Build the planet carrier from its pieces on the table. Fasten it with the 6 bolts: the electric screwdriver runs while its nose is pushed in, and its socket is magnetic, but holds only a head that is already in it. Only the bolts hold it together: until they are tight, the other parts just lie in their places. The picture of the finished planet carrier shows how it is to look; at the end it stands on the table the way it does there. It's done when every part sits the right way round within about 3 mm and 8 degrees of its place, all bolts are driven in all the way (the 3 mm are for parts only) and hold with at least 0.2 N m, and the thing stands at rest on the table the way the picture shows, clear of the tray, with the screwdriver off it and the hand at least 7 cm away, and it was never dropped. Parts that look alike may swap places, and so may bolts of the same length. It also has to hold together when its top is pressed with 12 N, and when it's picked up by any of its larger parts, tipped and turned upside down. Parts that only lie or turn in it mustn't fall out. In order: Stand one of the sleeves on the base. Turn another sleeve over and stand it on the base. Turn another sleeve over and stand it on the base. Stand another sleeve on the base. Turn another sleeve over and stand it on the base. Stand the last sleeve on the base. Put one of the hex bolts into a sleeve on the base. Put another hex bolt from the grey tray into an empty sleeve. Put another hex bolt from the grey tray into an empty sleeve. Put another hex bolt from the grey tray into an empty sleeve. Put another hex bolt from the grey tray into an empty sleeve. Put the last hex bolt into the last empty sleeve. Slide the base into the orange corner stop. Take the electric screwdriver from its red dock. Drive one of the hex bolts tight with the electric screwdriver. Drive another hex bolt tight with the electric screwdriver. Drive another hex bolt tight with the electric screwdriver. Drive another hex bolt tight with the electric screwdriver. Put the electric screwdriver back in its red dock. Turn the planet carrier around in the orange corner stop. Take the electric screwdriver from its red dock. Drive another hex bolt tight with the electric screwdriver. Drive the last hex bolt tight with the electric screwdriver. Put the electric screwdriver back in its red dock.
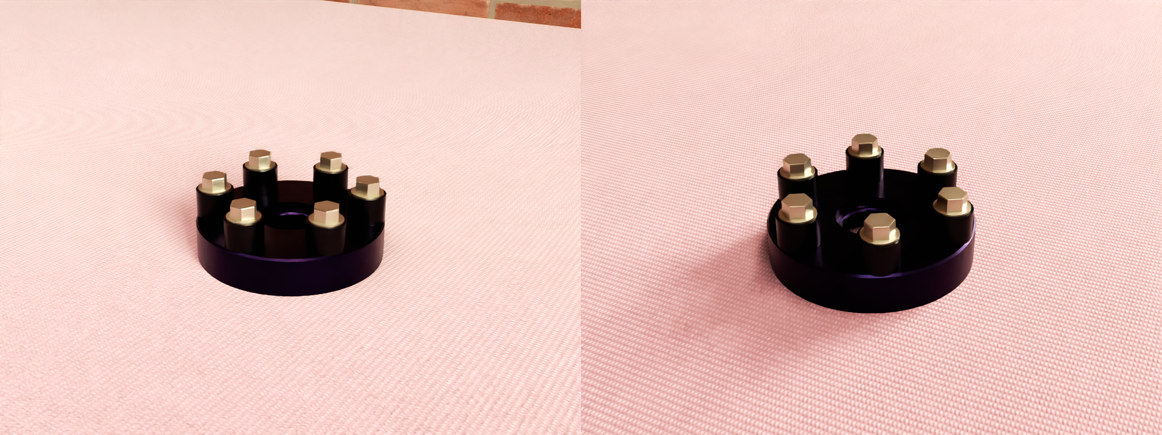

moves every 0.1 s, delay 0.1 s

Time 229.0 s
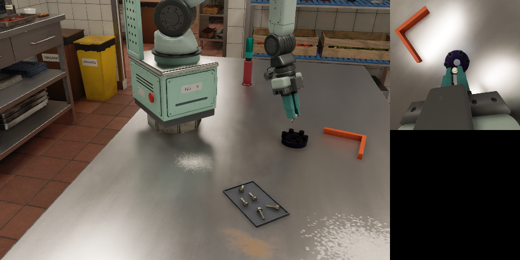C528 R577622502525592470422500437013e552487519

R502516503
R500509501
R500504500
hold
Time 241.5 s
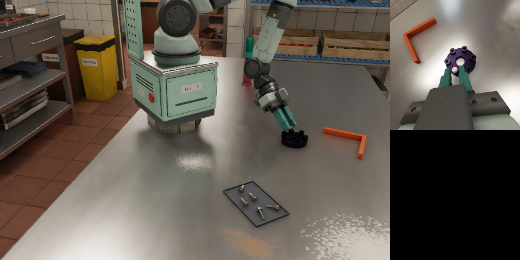C528 R577634505545570444422500438021e568513542

R500488500
R499479500
R499472499
R496477494502501502500
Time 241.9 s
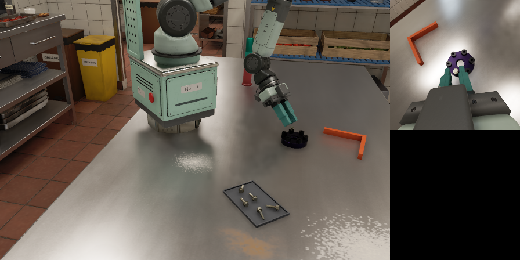C528 R577626505545570444422501438021e564504542

R493488487505501504500
R488497477508503506500
R482500468511504509500
R479501462514504510500
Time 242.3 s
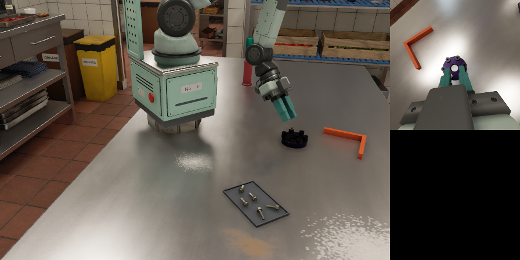C528 R572623497536579451419500441021e559496529

R477501460516504511500
R476501458516505511500
R476500459516505511500
R477501460516505510500
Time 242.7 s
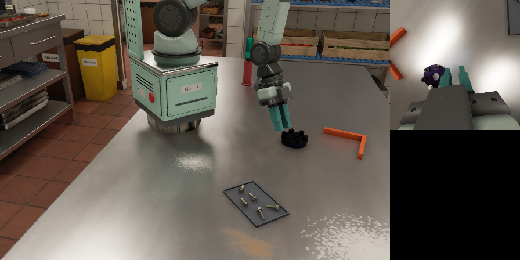C528 R564624482522591466416500445021e552489510

R477501460516505510500
R476501460517505510500
R476501459517505509500
R477501459517505509500
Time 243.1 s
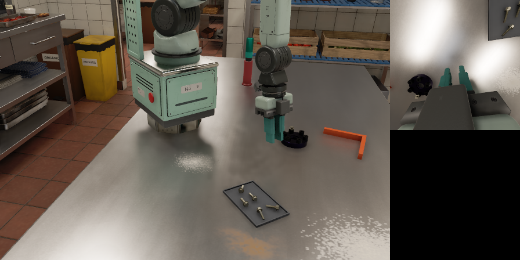C528 R554624464507599488412500452021e540486489

R478501460517504509500
R477501460517505509500e484519465
R476501459517505508500
R477502460517505508500
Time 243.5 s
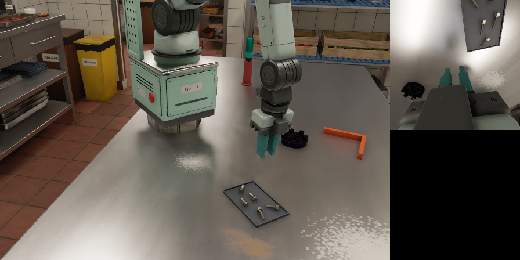C528 R543624445493599516409500458021e528494468

R477502459518505508500
R477502459518505507500
R477502460518505507500
R480505466516504506500
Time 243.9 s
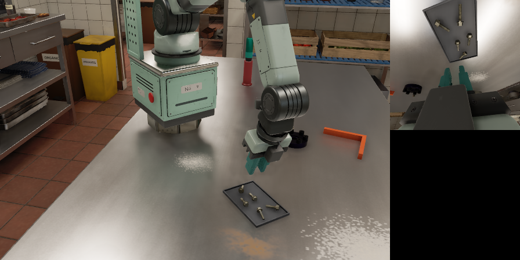C528 R534625430486591538407500464021e524506457

R482509471513503505500
R488516480509502503500
R494521489505502502500
R498518496
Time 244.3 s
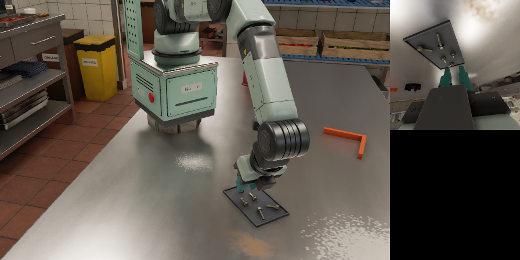C528 R528631419482582554405500469021e520529446

R500512499500500500500
R501506500
hold
hold
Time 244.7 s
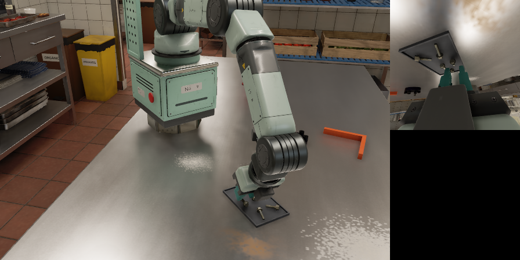C528 R528634418482582554405500469021e520533445

hold
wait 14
R500503499500501500500
R501505499500502500500
R501506499
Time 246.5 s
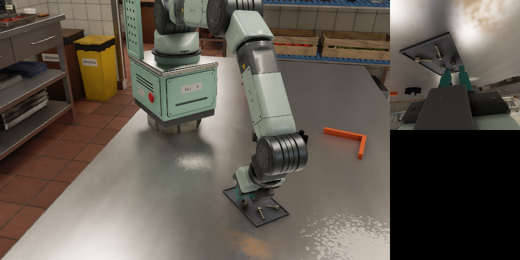C528 R528635418482582554405500469021e520533445

R501506500500501500500
R500507500
R499506500
R499504500
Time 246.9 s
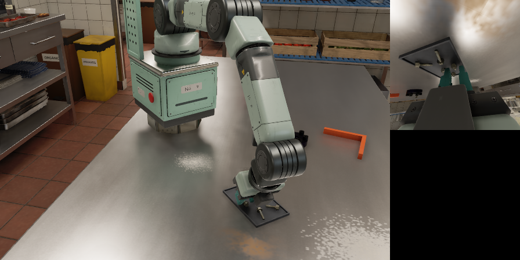C528 R528638418483582555404500471021e519536445

R500503500
R500503500
R500503500
R500500500
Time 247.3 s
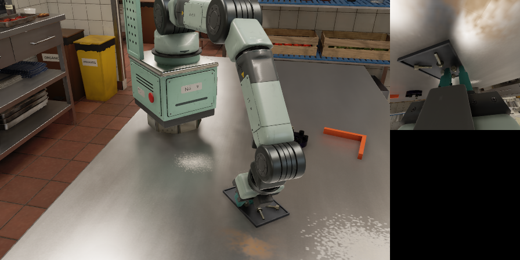C528 R528638418483582555404500471021e519537445

hold
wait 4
R500500500500500500479
hold
hold
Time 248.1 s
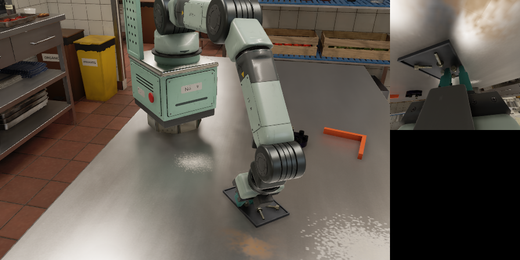C528 R528638418483582554404500471020e519536445

hold
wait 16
R500499500
R500493500
R500485500
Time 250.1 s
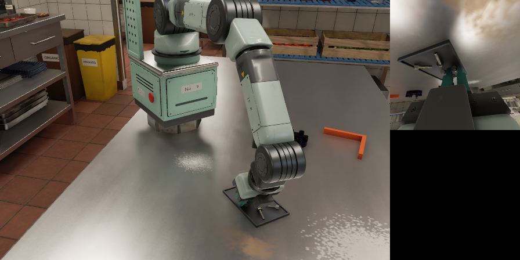C528 R528638418483582555404500471013e519536445

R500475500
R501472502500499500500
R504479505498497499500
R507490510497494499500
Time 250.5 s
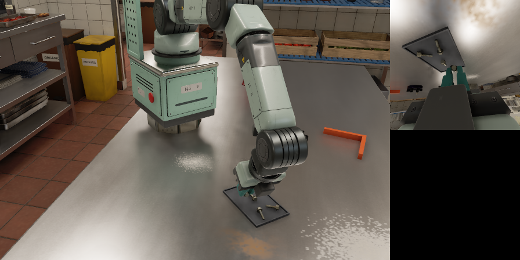C528 R528629418483582554404500470013e519529446

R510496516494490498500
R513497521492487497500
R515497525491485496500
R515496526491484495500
